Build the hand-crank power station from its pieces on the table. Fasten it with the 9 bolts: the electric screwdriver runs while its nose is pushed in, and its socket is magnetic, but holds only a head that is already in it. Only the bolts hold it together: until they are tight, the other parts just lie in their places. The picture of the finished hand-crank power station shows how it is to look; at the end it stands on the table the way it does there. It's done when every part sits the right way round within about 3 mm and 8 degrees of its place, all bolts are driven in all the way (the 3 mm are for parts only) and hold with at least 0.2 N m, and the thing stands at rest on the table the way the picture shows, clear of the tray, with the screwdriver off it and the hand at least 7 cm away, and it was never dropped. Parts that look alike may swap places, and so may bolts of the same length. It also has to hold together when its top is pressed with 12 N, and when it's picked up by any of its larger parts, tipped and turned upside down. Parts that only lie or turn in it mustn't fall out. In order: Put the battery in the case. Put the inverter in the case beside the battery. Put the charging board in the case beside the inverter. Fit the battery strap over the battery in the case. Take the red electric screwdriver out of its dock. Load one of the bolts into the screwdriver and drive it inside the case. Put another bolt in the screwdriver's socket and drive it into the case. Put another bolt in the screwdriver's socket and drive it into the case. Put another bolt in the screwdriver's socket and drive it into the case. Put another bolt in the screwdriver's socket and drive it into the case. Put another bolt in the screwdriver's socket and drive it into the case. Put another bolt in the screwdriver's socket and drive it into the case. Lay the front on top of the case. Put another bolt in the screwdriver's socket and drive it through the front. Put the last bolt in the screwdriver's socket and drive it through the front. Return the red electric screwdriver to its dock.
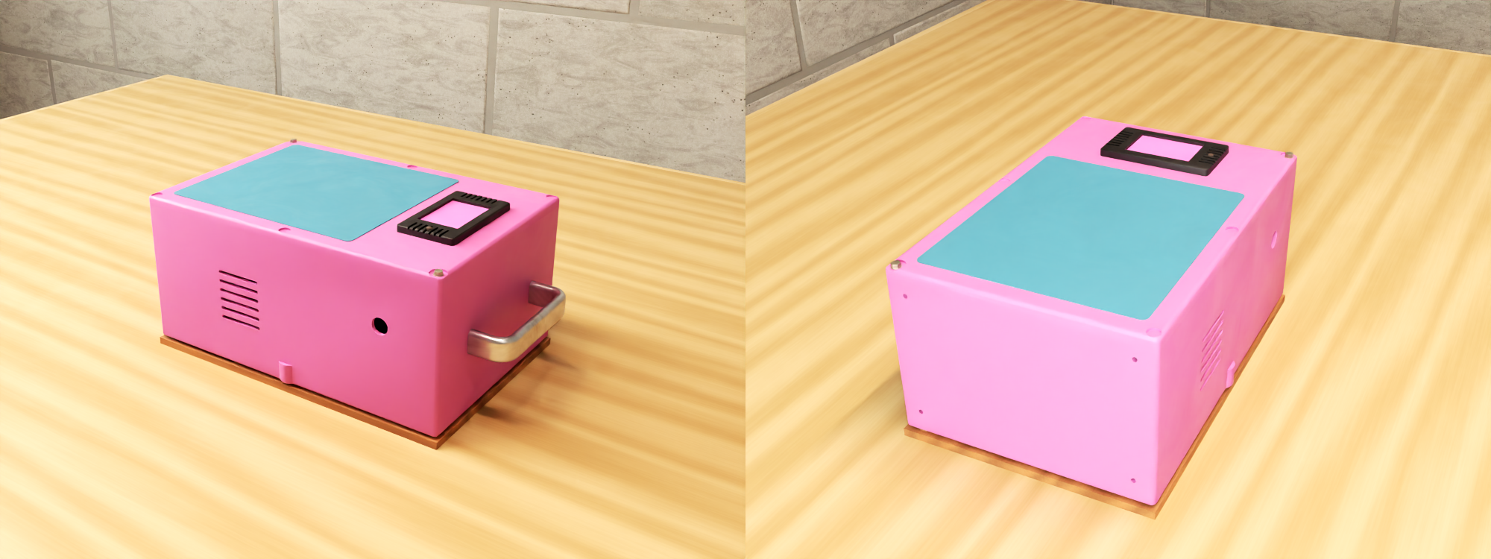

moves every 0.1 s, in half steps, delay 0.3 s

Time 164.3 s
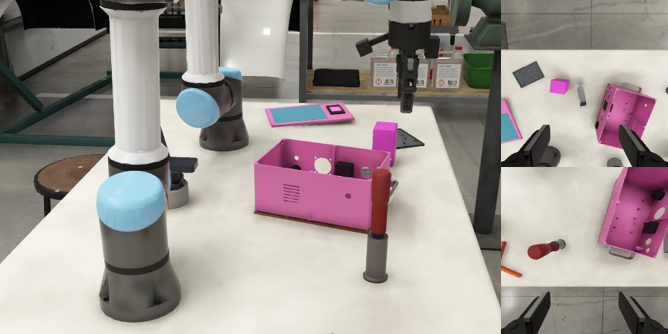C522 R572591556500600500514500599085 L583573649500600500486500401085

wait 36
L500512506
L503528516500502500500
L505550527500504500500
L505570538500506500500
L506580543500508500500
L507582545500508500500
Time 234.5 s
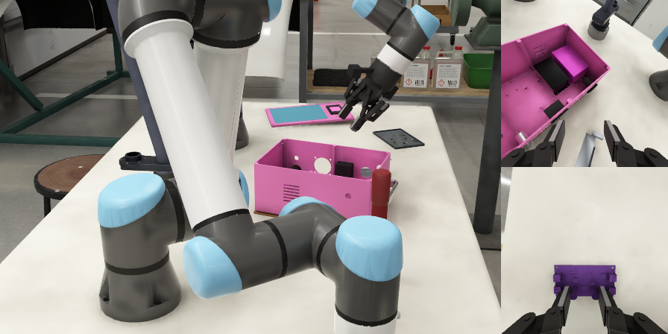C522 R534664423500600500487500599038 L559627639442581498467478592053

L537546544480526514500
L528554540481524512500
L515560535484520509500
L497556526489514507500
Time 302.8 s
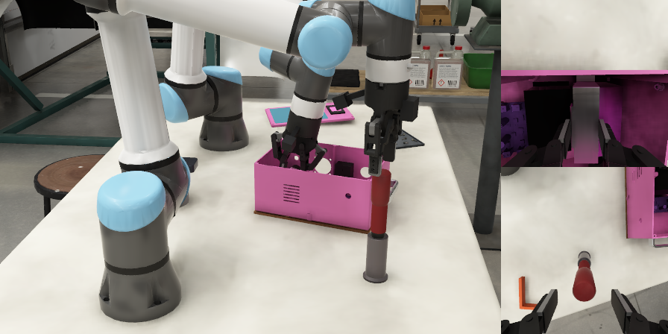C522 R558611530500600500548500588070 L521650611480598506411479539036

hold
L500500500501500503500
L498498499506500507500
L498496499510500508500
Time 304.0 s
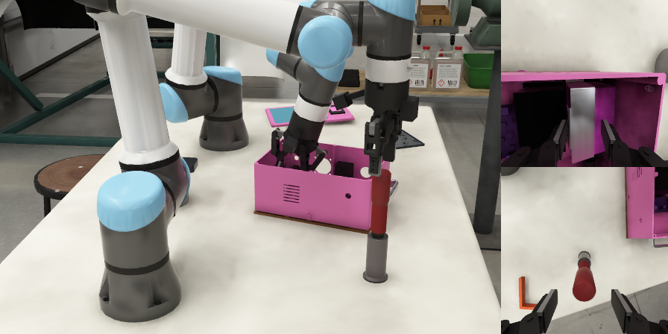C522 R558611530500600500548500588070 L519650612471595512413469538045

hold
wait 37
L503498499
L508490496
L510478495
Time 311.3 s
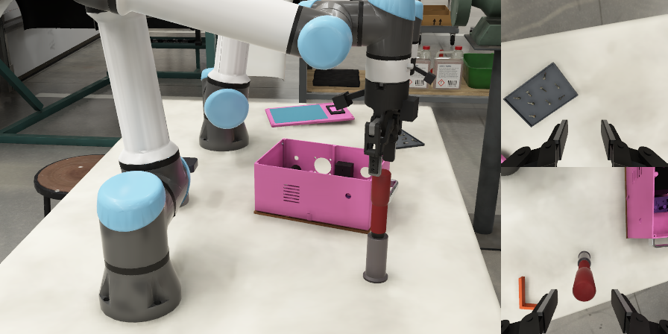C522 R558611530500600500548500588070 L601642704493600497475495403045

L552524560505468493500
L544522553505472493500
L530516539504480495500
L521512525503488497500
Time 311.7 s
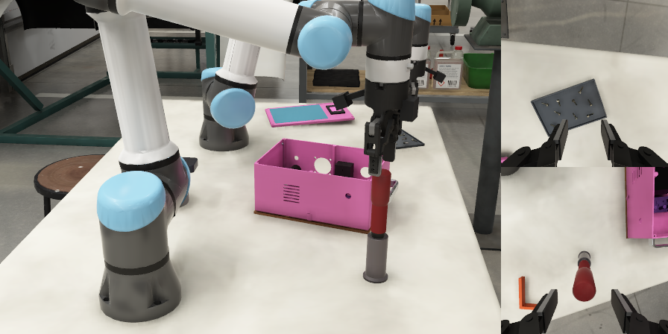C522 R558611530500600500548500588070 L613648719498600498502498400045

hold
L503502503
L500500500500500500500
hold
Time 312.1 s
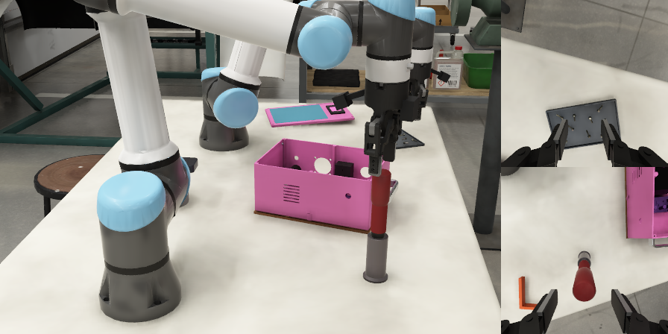C522 R558611530500600500548500588070 L618650725500600500512500401045

hold
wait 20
R500500500500500500490 L500500500500500500465
R500510500 L500500500500508500500
R501526498 L499500497500518500500
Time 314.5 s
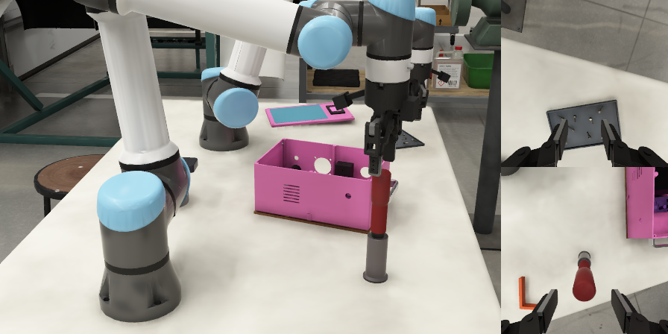C522 R558611530500600500548500588070 L618650725500600500512500401045

R499540497 L499502497500528500500
R498548499 L497502497500534500500
R499546502 L495504496500536500500
R499538502 L495502496500536500500
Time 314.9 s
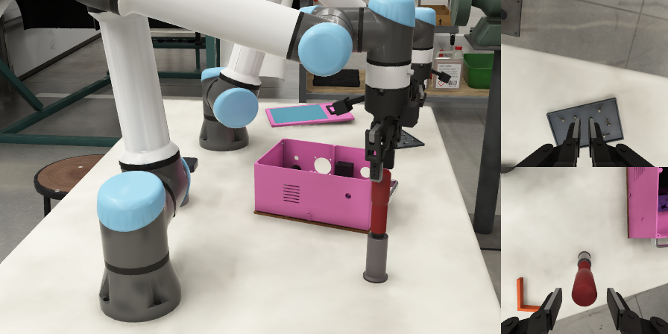C522 R558616530500600500548500588060 L617651725500600500500500400010

R500528500 L496502499498536499500
R500520500 L496502499498536499500
R500514500 L494504498500538500500
R500506500500500500460 L495502496500538500500
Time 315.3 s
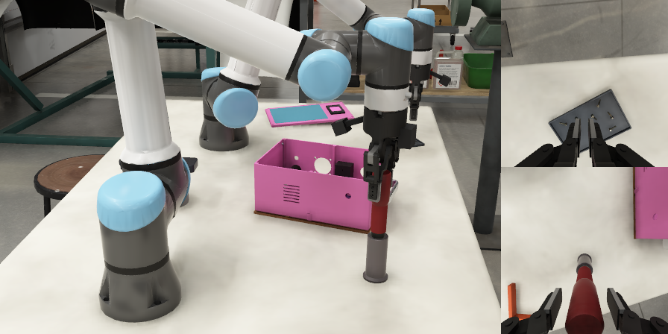C522 R558625530500600500548500588060 L617651724500600500472500404010

R500500500500500500460 L495502496500536500500
R500498500500500500460 L496502499500536500500
R500498500500500500490 L496502499500536500500
R500498500500500500490 L497502497500536500500
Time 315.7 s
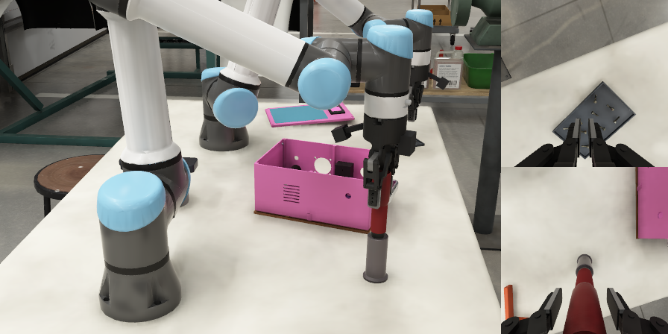C522 R557627530499600500548500588037 L615652723500600500446500416010

R500498500500500500490 L497502497498536499500
L494502498498538499500
L494502498500536500500
L495502496500536500500
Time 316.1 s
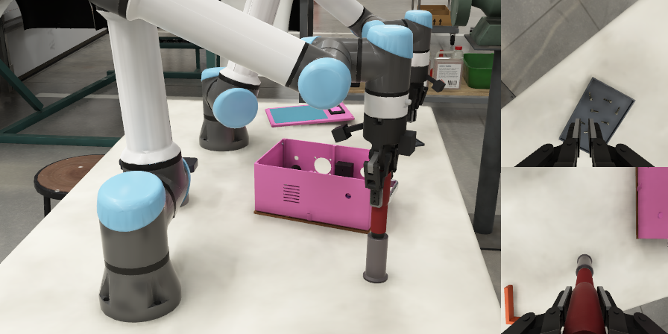C522 R557627530499600500548500588037 L615652723500600499424499435010

L495502496500538500500
L496502499500536500500
L496502499500536500500
L497502497498536499500
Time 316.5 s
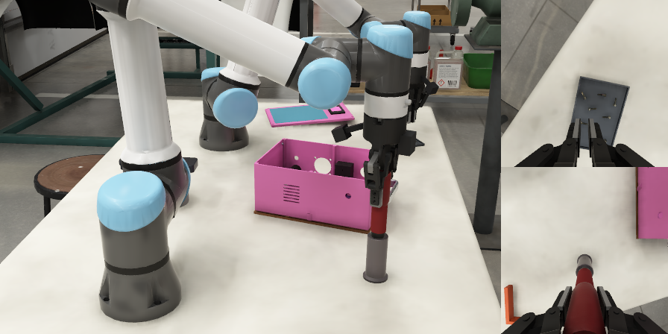C522 R557627530499600500548500588037 L614653722500600499409499459010

L495502496498538499500
L494502498500538500500
L496502499500536500500
L497502497500536500500
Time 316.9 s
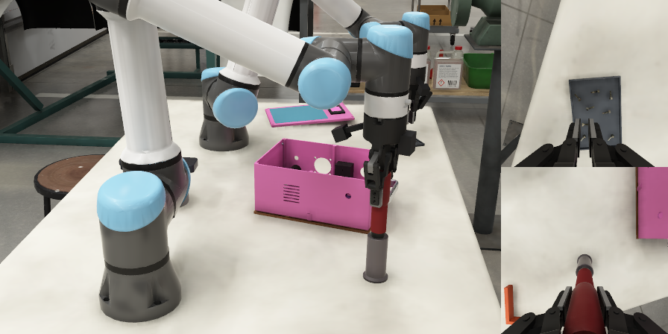C522 R557627530499600500548500588037 L613653722500600499401500486010

L495502496500536500500
L495502496500536500500
L494502498500536500500
L494502498498536499500
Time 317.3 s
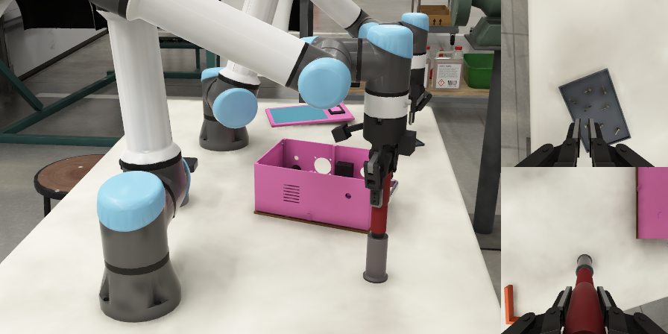C522 R557627530499600500548500588037 L612654721499600499401500514010

L497502497498536499500
L497504497500536500500
L494504498500538500500
L494502498500536500500
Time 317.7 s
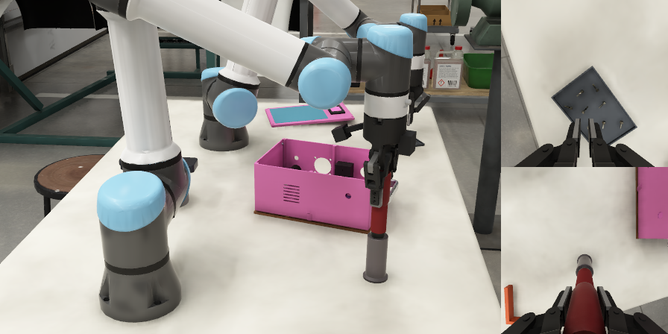C522 R557627530499600500548500588037 L611654720499600499409500541010

L497500497500536500500
L497502497500538500500
L496504499500536500500
L496506499500534500500
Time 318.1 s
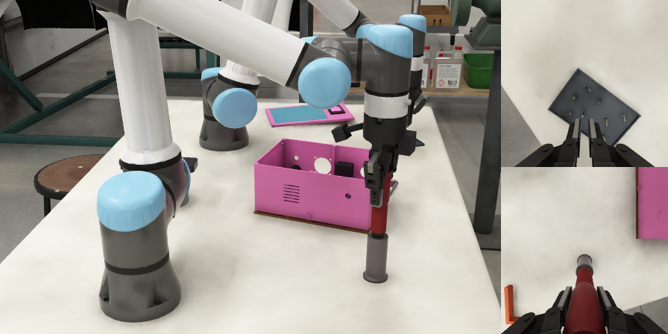C522 R557627530499600500548500588037 L610655720499600499424500565010

L496512499500528500500
L496518499498520499500
L498516499498510499500
L500506500500504500500
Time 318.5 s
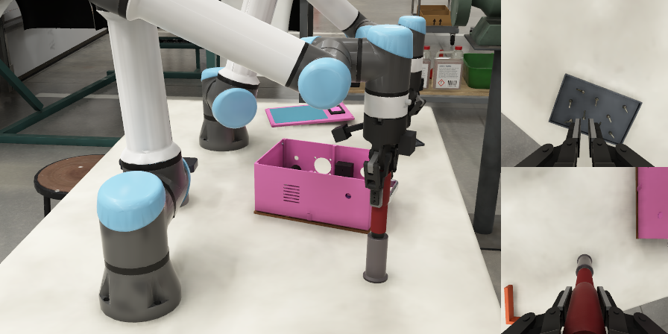C522 R557627530499600500548500588037 L609656719499600499443500582010

hold
hold
L500500500
hold
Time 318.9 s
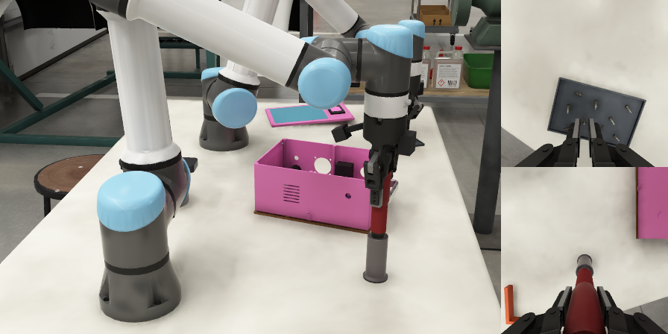C522 R557627530499600500548500588037 L609658719499600499447500585010

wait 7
R500496500 L500502500
R500480500 L500510500500502500500
R500460500 L498520499
R500440500 L498524499500504500500
R500432500 L498524499
R500424500 L500520500500502500500
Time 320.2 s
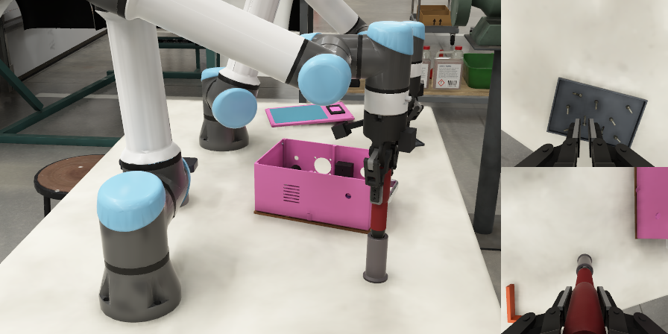C522 R557622530500600500548500588037 L609660719499600499448500585010

R500420500 L500514500
R502426501 L500508500
R502436501 L500506500
R501452498 L500504500
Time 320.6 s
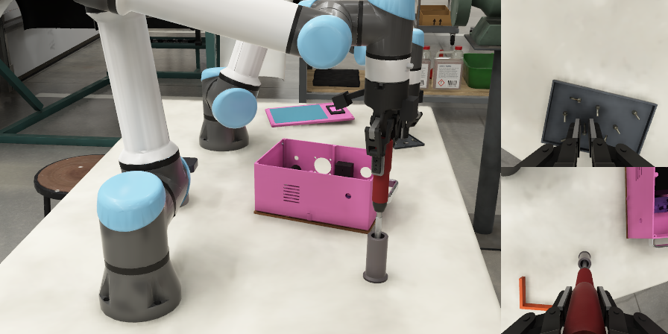C522 R557607530500600500548500588037 L609665719499600499450500586010

R501466498
R500484500500500500500
L500500500500500500490
hold
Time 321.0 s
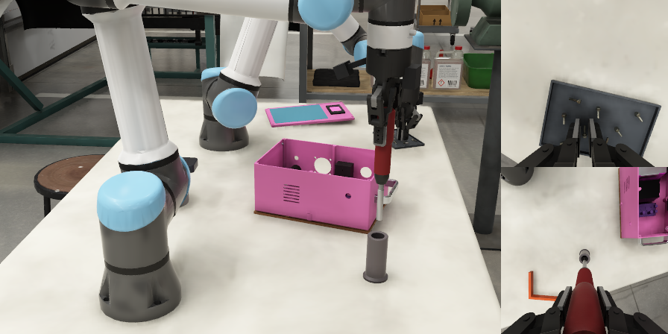C522 R557596530500600500548500588037 L609666719499600499450500586010

hold
hold
hold
hold
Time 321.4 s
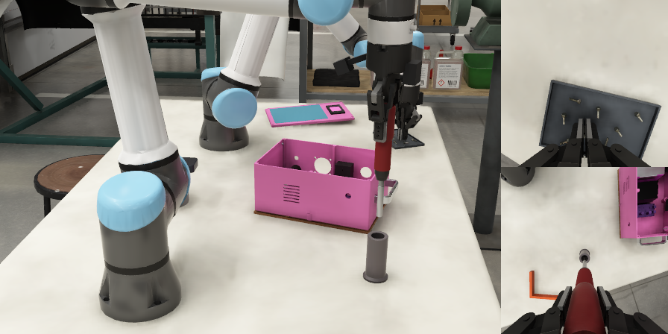C522 R557595530500600500548500588037 L609666719499600499450500586002

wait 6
R500498504 L498496499
R499496525500506500500 L495476496499494502500
R499492549500514500500 L493458491496488505500
R499488572500520500500 L489460483494480511500
R497486588500524500500 L483474477491472514500
R496486597501526498500 L480484473491468514500
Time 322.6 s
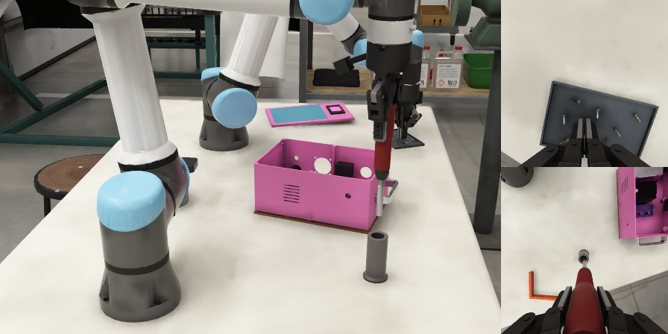C522 R557595534500600500551500586037 L608662719498600498447500585002

R497486599503526499500 L480490473490468515500
R497486599502526501500 L480492473490468515500
R497486599502526501500 L482492474490466515500
R497486599502526501500 L482494474493468514500
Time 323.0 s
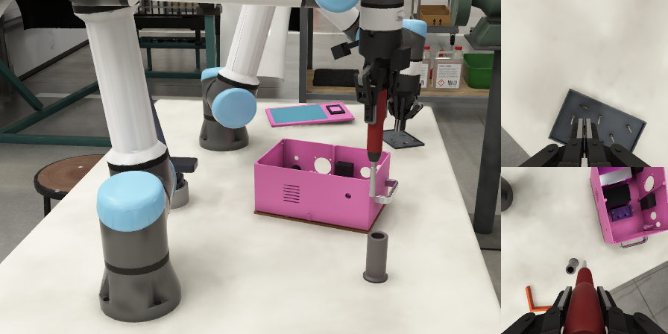C522 R557592553500600499566500575037 L604657713490599491430500572002

R497486601502526501500 L480494473492468516500
R497486601501526498500 L480492473494468517500
R497486599503528499500 L480492473493468519500
R500488598502528501500 L482492474493468519500
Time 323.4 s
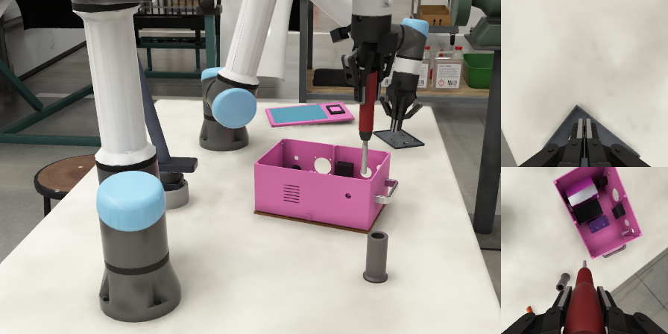C522 R556590576499600500580501560037 L600655707483597481415495553002

R500488598502526501500 L481494476495470519500
R499486600502526501500 L481494476497470520500
R497484599503526499500 L481492476497470520500
R497486599501526498500 L481492476497470520500
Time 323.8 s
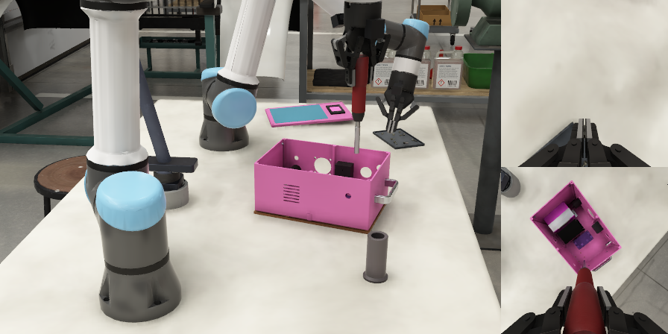C522 R555587598499600500591501542037 L595654702475593472406485531002

R500486598501526498500 L481494476497470520500
R498488597502526501500 L481494476499470521500
R497490595502526501500 L481494476498472523500
R496500586502524501500 L481492476498472523500
